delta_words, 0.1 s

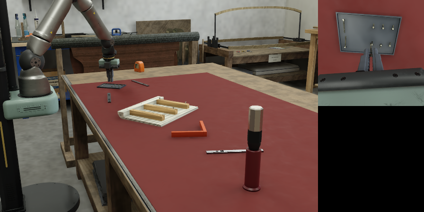R -290 446 2127, 1 100 8, 99 0 -17, 6. Base. Camera 496, 0 28 96, 100 2 0

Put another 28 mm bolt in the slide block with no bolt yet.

R right 22 up 8 near 48 tipnear 6 ccw 2 tipleft 1 close 6
